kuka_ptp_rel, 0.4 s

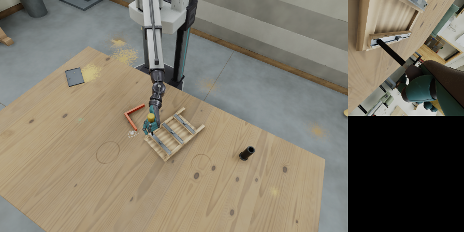R joints -37 74 224 -93 -17 2, 801 453 135, 94 -30 -15, 26 94 -23, 0, tips 36 64 103, 19 31 74, 5 29 74, -8 26 68, -20 28 67. Torso joints 660. Base. Camera 1118 742 943, -50 -21 -84, -49 87 7

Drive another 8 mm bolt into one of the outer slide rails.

PTP_REL {A1 0.00, A2 -0.02, A3 0.2, A4 -0.06, A5 0.00, A6 0.07}
SET_thumb({thumb_x -0.6, thumb_y 0.0, thumb_z -0.2})
